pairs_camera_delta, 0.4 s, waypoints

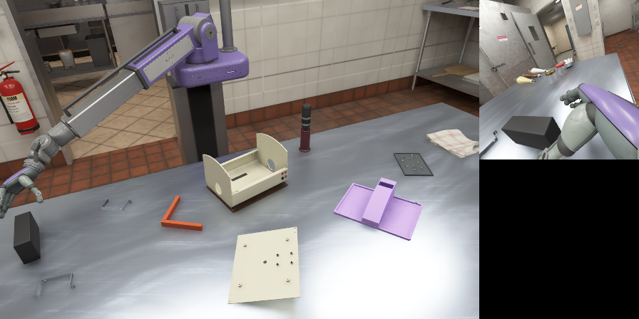R -686 144 1020, 44 81 -38, -87 30 -38, 93, tips 15 -10 122, 21 103 119, 4 105 123, -13 105 119, -28 102 98. Base. Camera 711, -6 -84 -53

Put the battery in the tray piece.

position x=+12 y=+13 z=-10 grip=-13 thumb thumb_x=+0 thumb_y=+9 thumb_z=+0 index index_x=+0 index_y=-7 index_z=+3 middle middle_x=+0 middle_y=-8 middle_z=+0 ring ring_x=+0 ring_y=-9 ring_z=+0 little little_x=+0 little_y=-6 little_z=+4
